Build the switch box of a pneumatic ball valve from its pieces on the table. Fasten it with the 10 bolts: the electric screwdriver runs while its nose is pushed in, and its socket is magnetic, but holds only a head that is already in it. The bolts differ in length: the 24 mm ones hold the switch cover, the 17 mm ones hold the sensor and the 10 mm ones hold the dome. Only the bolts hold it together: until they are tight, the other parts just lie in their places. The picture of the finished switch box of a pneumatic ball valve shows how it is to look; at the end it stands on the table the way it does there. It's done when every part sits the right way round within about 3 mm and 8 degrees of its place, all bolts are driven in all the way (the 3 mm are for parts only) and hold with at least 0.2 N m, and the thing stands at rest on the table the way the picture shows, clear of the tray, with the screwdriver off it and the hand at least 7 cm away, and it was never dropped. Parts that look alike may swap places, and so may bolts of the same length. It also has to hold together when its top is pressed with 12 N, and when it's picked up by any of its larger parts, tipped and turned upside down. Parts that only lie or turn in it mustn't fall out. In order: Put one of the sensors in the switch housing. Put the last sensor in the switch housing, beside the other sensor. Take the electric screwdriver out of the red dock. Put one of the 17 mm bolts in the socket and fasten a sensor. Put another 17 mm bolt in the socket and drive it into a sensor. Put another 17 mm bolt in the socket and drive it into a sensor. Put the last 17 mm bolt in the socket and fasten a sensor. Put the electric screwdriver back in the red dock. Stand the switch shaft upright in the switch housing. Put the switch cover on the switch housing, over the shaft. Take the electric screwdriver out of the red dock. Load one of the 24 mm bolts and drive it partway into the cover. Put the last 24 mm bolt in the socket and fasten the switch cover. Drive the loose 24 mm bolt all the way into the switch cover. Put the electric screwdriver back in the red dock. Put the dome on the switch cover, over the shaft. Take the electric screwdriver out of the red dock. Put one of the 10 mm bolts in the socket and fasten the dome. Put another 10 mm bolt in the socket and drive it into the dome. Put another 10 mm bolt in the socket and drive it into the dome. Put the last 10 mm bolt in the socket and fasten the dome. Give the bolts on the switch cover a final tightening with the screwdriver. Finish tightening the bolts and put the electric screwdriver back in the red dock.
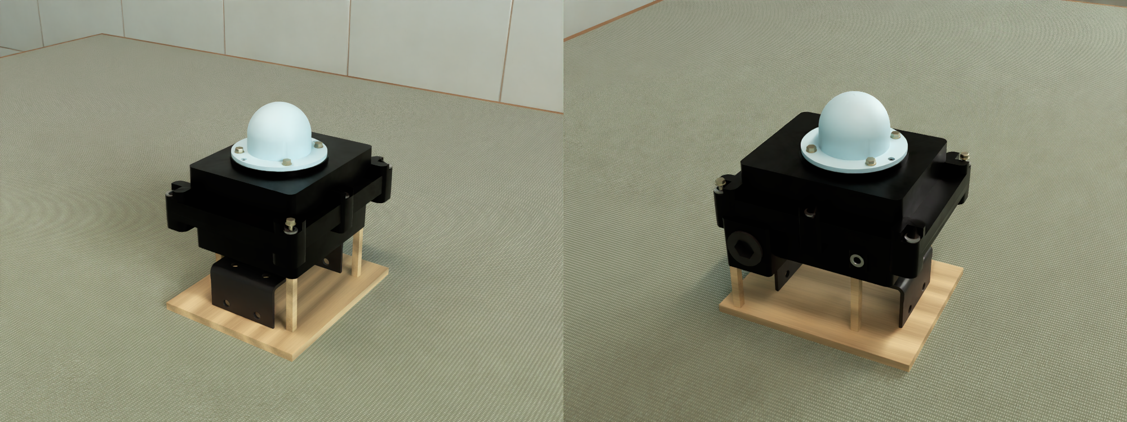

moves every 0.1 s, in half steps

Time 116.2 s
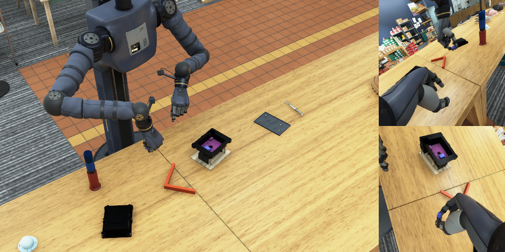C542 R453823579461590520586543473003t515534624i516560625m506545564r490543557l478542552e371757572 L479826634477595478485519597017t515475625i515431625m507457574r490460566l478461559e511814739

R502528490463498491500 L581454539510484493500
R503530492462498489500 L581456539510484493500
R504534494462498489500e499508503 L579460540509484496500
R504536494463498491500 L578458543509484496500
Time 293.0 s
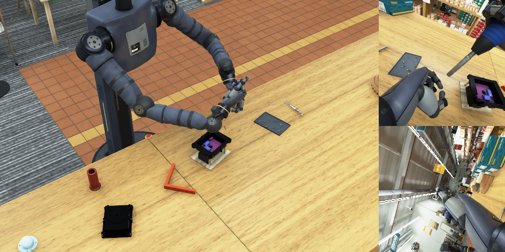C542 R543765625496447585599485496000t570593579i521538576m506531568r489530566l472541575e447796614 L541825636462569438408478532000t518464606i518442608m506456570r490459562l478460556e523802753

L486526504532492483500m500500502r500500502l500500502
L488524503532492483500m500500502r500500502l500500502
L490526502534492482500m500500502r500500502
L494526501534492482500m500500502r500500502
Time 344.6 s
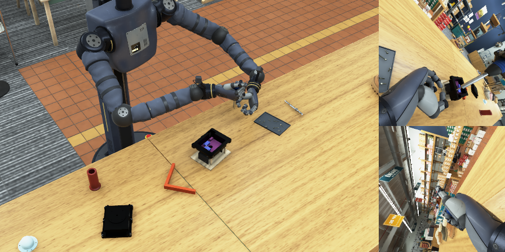C542 R553763618578463550559520422000t570593580i521538576m505531567r489530566l472541575e429788590 L552821637418516445443467575004t518466606i518440608m506456573r490458564l479461559e535789747

R441480459480486500500 L496526486521492479500m500500501r500501501l500500501
R433492452473484499500 L484524476524490475500r500501501
R430504451471482498500 L480522472525490473500
R433520452471480498500r500501495 L481520474525488473500r500501501
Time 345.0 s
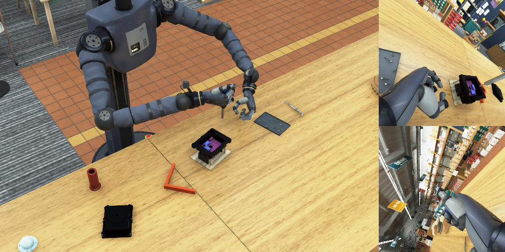C542 R539763608571474565569505427000t569593580i521538576m505531567r489530566l472541575e413785581 L549828631427540445432466565004t518466606i518440608m506457574r490459565l479461560e538783747

R437528450471480500500 L480518476526488475500e531436481
R438540452471484500500e445566533 L478518477524490475500
R440544458473484499500m500502494 L477518475524490475500
R459550473482488500500 L475518476524490475500
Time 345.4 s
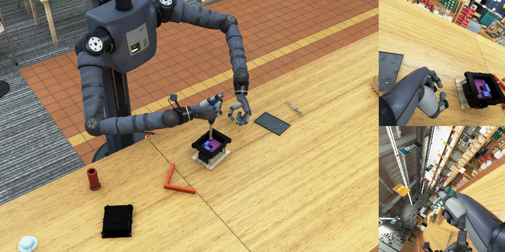C542 R525773599562488577577491437000t569593580i521538576m505531567r489530566l472541575e401798587 L545833626441562449421469553004t518467606i518440608m506457574r490460566l479461560e544770741

R481552487490494498500 L478516477522492476500
R496546500496496500500 L483516479516492483500e500496462
R503536505 L491514485512494488500
R502520504 L494508492507496492500
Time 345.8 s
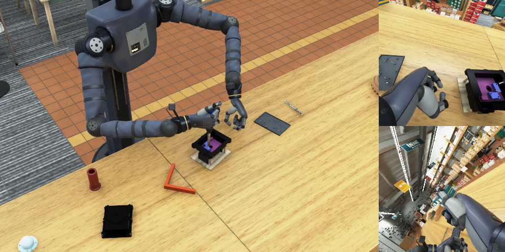C542 R524783599560490579578489439000t569593580i521538576m505531567r489530566l472541575e400805593 L542836622451574454415473546004t518467606i518440608m506457574r490460566l479461560e545768733

hold
hold
R499498503498500501500
hold
hold
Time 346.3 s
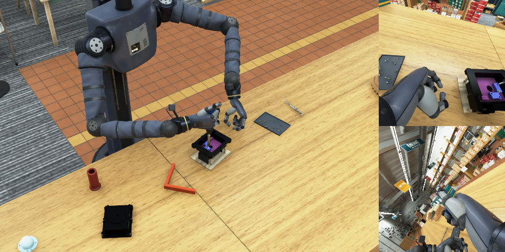C542 R524783599560490579578489439000t569593580i521538576m505531567r489530566l472541575e400805594 L542837622452575454415473545004t518467606i518440608m506457574r490460566l479461560e544768732

hold
hold
hold
hold
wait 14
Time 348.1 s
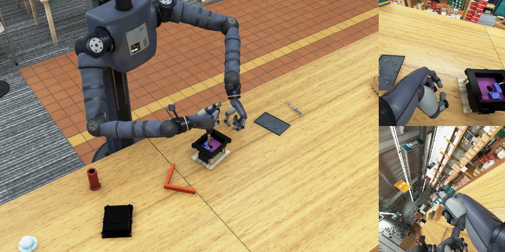C542 R524783599560490579578489439000t569593580i521538576m505531567r489530566l472541575e400805594 L542837622452575454415473545004t518467606i518440608m506457574r490460566l479461560e544768732

hold
hold
hold
R501502502e499498498
R501506502
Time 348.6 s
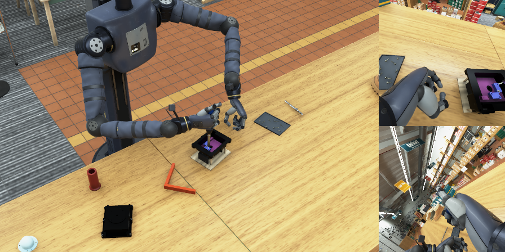C542 R524783599560490579578489439000t569593580i521538576m505531567r489530566l472541575e400805594 L542837622452575454415473545004t518467606i518440608m506457574r490460566l479461560e544768732

R501508502
R500508500
R500506500
hold
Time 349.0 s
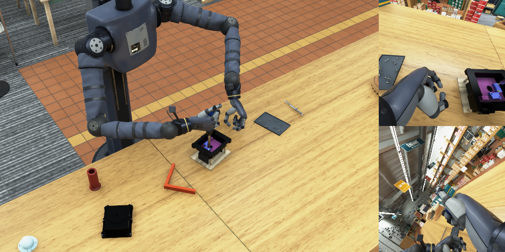C542 R524785599560490579578489439000t569593580i521538576m505531567r489530566l472541575e400806595 L542837622452575454415473545004t518467606i518440608m506457574r490460566l479461560e544768732

hold
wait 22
R498502501
R498506501
R500506500
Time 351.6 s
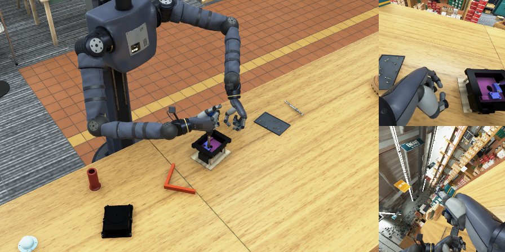C542 R524786599560490579578489439000t569593580i521538576m505531567r489530566l472541575e400807595 L542837622452575454415473545004t518467606i518440608m506457574r490460566l479461560e544768732

R500504500
hold
R498502501
hold
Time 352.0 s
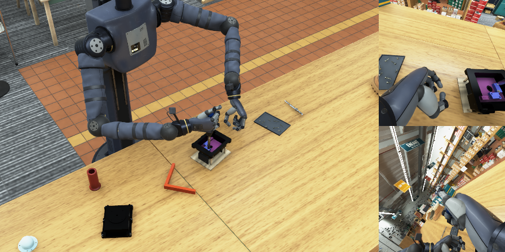C542 R524787599560490579578489439000t569593580i521538576m505531567r489530566l472541575e400807596 L542837622452575454415473545004t518467606i518440608m506457574r490460566l479461560e544768732

hold
hold
hold
hold
hold
R500500500
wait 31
R500502500
R501510502
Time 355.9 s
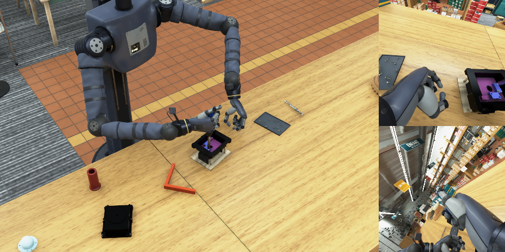C542 R524787599560490579578489439000t569593580i521538576m505531567r489530566l472541575e401807596 L542836622452575454415473545004t518467606i518440608m506457574r490460566l479461560e544768732

R502514504
R502514504
R501516502
R503516501
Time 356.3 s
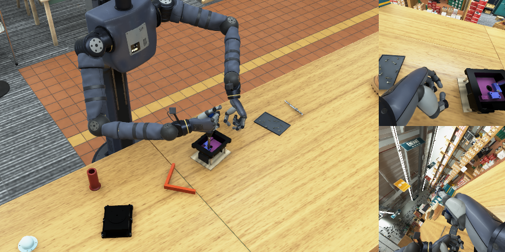C542 R525788599561492579578488439000t569593580i521538576m505531567r489529566l472541575e401808597 L542836622452575454415473545004t518467606i518440608m506457574r490460566l479461560e544768732

R503516501
hold
hold
hold
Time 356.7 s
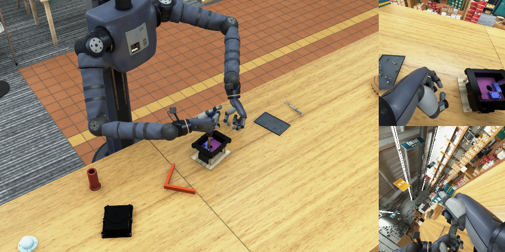C542 R525788600561493579578488439000t569593580i521538576m505531567r489529566l472541575e401808596 L542836622452575454415473545004t518467606i518440608m506457574r490460566l479461560e544768732

hold
hold
hold
R499514498e514536544
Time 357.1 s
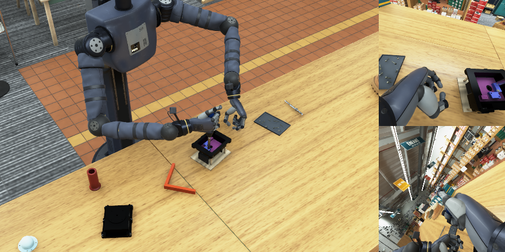C542 R525789600560493579578488439000t569593580i521538576m505531567r489529566l472541575e401808596 L542836622452575454415473545004t518467606i518440608m506457574r490460566l479461560e544768732

R499516498 L506502499
L524502504505496497500
L548500508510492493500
L569498514516490488500
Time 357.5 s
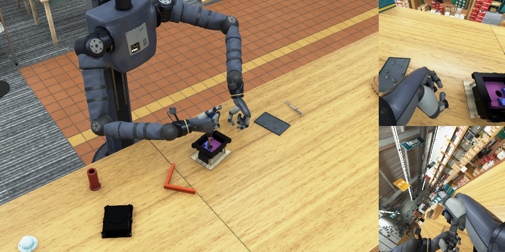C542 R525789600561492579578488439000t570593580i521538576m505531567r489529566l472541575e403811601 L549836624457579456412474541004t518467606i518440608m506457574r490460566l479461560e545767732

R502516499 L585496522523486483500e506470488
R502518499 L593492523526482479500
L593492523525482477500
L588498523526482479500
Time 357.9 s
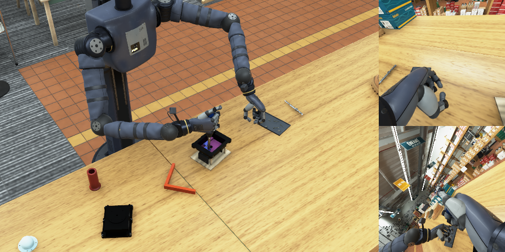C542 R525789600561493579578488439000t570593580i521538576m505531567r489529566l472541575e403811601 L569835630474591467405482525004t518467606i518440608m506457574r490460566l479461560e546762728

L586502523526482479500e498482468
Re501508511 L585504522526482476500
L587508521526482476500
L589520520527482478500
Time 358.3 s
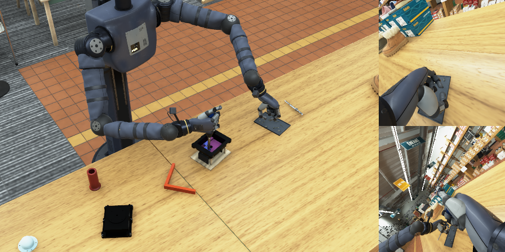C542 R525789600561493579578488439000t570593580i521538576m505531567r489529566l472541575e403811600 L589836636493598483401495510004t518467606i518440608m506457574r490460566l479461560e545760720

L588530518526482479500
L578542516522484481500
L561548513518486483500
R499516498 L535548508512492488500
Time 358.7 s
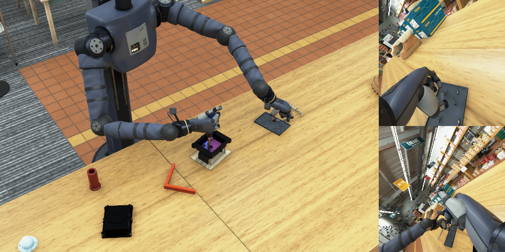C542 R525789600561493579578488439000t570593580i521538576m505531567r489529566l472541575e403811601 L605845641507600499400507498004t518467606i518440608m506457574r490460566l479461560e539766706

L513542505506496495500
R500518500 L504524503
hold
L501504497
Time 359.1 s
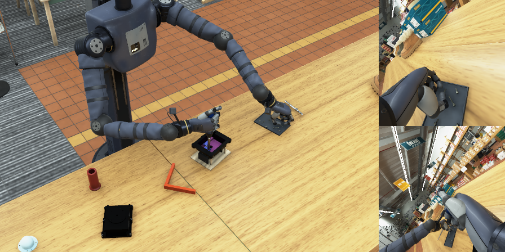C542 R525789600561493579578488439000t570593580i521538576m505531567r489529566l472541575e403811601 L605849641508600500400508498004t518467606i518440608m506457574r490460566l479461560e536770703

R501516497
hold
hold
hold
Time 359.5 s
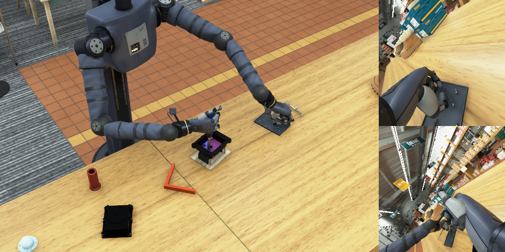C542 R525790600561493579578488439000t570593580i521538576m505531567r489529566l472541575e403811601 L605849641508600500400508498004t518467606i518440608m506457574r490460566l479461560e536770702

hold
R502516499
hold
hold
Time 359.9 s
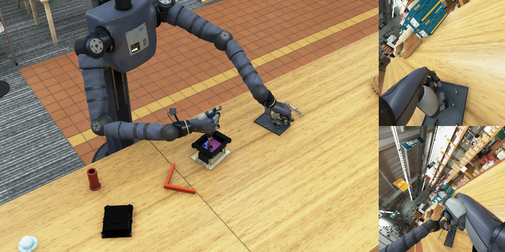C542 R525790600561493579578488439000t570593580i521538576m505531567r489529566l472541575e403811601 L605849641508600500400508498004t518467606i518440608m506457574r490460566l479461560e536770702

hold
hold
R499516498
R499518498
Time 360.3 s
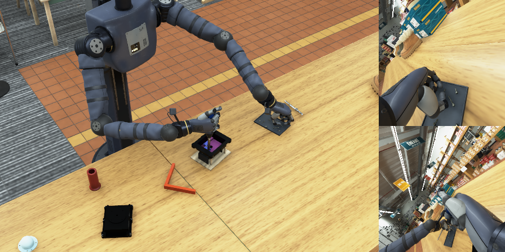C542 R525790600561493579578488439000t570593580i521538576m505531567r489529566l472541575e403811601 L605849641508600500400508498004t518467606i518440608m506457574r490460566l479461560e536770702

hold
hold
Rm500502494r500501495
Ri500500495
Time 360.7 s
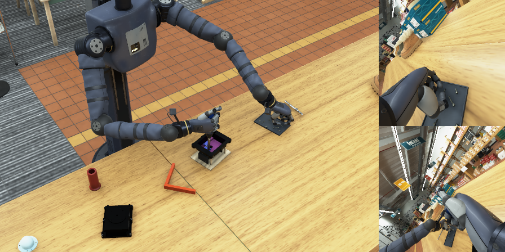C542 R525790600560493579578488439000t570593579i521537575m505530566r489529565l472541575e403812601 L605849641508600500400508498004t518467606i518440608m506457574r490460566l479461560e536770702

hold
hold
R501516497
R498512496
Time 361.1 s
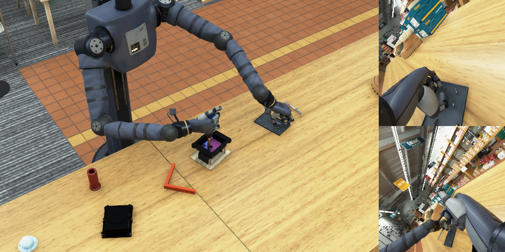C542 R525790600560493579578488439000t570593579i521537575m506530566r489529565l472541575e403812601 L605849641508600500400508498004t518467606i518440608m506457574r490460566l479461560e536770702

R497500495
R498482496l500499497
R499472498
R497472499
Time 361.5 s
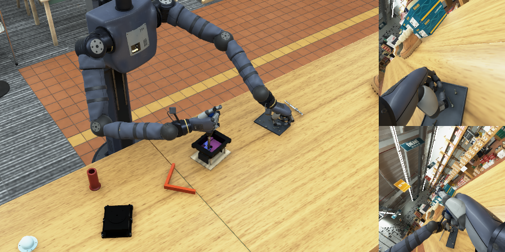C542 R525786599560491579578489439000t569593579i521537575m505530566r489529565l472540574e402811600 L606849641508600501400508498004t518467606i518440608m506457574r490460566l479461560e536770702

R498482501
R499492503
hold
hold
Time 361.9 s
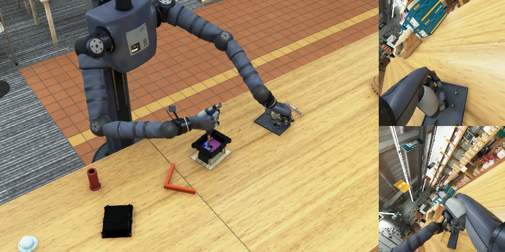C542 R524785599560490579578489439000t569593579i521537575m505530566r489529565l472540574e402810599 L606849641508600501400508498004t518467606i518440608m506457574r490460566l479461560e536770702

hold
hold
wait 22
L501502502499498498500
L502506504499496498500
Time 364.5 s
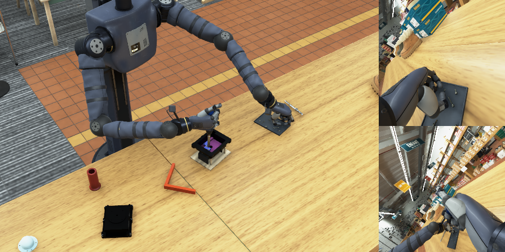C542 R524785599560490579578489439000t569593579i521537575m505530566r489529565l472540574e402810599 L606849641508600500400508497004t518467606i518440608m506457574r490460566l479461560e536771702

L501512502
L501514502
L498512501
hold
